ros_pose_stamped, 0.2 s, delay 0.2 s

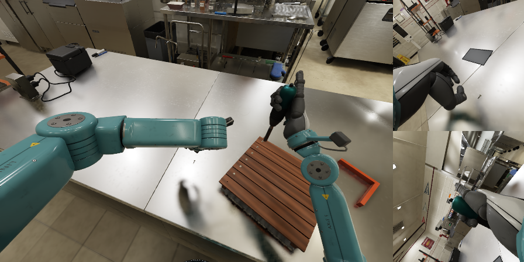R 515 -179 347, 46 80 39, 86 -50 1, 0, tips 66 96 78, 20 29 79, 5 25 65. L 497 23 115, 14 -10 -99, -56 -83 0, 2, tips 18 -35 107, 18 -59 107, 6 -43 74. Base. Head 0 48. Camera 151 0 590, 67 0 -74, 0 -100 0
right_pose: {position: {x: 0.5147, y: -0.1793, z: 0.3474}, orientation: {x: -0.477, y: -0.278, z: -0.724, w: 0.414}}
right_gripper: {position: 0.0000}
right_thumb: {thumb_x: 0.0664, thumb_y: 0.0961, thumb_z: 0.0779}
right_index: {index_x: 0.0203, index_y: 0.0294, index_z: 0.0790}
right_middle: {middle_x: 0.0050, middle_y: 0.0254, middle_z: 0.0650}
left_pose: {position: {x: 0.4972, y: 0.0232, z: 0.1146}, orientation: {x: 0.952, y: -0.293, z: 0.081, w: 0.026}}
left_gripper: {position: 0.0017}
left_thumb: {thumb_x: 0.0180, thumb_y: -0.0346, thumb_z: 0.1065}
left_index: {index_x: 0.0183, index_y: -0.0594, index_z: 0.1075}
left_middle: {middle_x: 0.0062, middle_y: -0.0432, middle_z: 0.0740}
base: {forward: 0.0000, left: 0.0000, turn_left: 0.000}
head: {pan: -0.001, tilt: 0.839}

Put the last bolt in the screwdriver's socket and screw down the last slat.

right_pose: {position: {x: 0.5136, y: -0.1818, z: 0.3497}, orientation: {x: -0.479, y: -0.279, z: -0.723, w: 0.413}}
right_thumb: {thumb_x: 0.0646, thumb_y: 0.0960, thumb_z: 0.0795}
right_index: {index_x: 0.0209, index_y: 0.0290, index_z: 0.0687}
right_middle: {middle_x: 0.0055, middle_y: 0.0291, middle_z: 0.0601}
left_pose: {position: {x: 0.4968, y: 0.0190, z: 0.0451}, orientation: {x: 0.952, y: -0.294, z: 0.082, w: 0.026}}
left_gripper: {position: 0.0023}
left_thumb: {thumb_x: 0.0181, thumb_y: -0.0346, thumb_z: 0.1066}
left_index: {index_x: 0.0188, index_y: -0.0600, index_z: 0.1079}
left_middle: {middle_x: 0.0062, middle_y: -0.0435, middle_z: 0.0742}
base: {forward: 0.0001, left: 0.0002, turn_left: 0.000}
